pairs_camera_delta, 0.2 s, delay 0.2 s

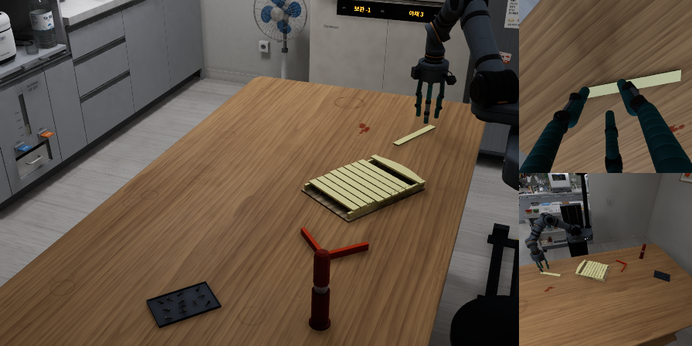R 587 -202 2126, 2 87 49, -31 47 -82, 56. Base. Camera 945, -2 -87 -49

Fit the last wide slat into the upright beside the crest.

position x=-1 y=+6 z=+1 rotation rx=-0.2 ry=+0.3 rz=+0.1
